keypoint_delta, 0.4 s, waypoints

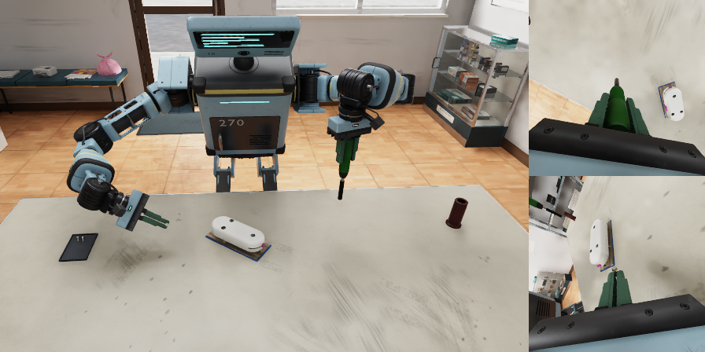R -293 701 842, 84 54 5, -36 61 -71, 3. L 230 505 898, 1 100 -1, -92 0 -40, 30. Camera 785, 0 54 84, 100 0 0

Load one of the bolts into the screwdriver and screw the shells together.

R553516508521447502534434500 L346490482527500512473500489
